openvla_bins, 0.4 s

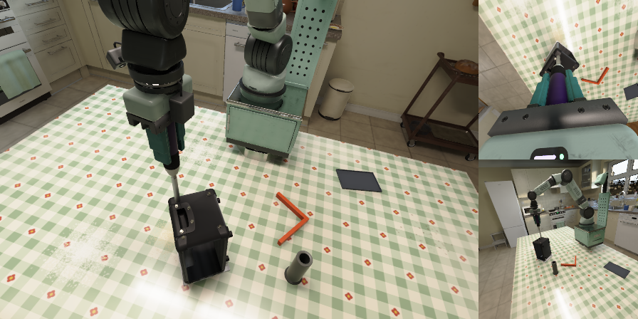R -121 -18 413, -9 71 70, 41 -61 67, 30. Camera 651, 9 -71 -70

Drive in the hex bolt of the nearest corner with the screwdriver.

128 130 130 128 128 128 0
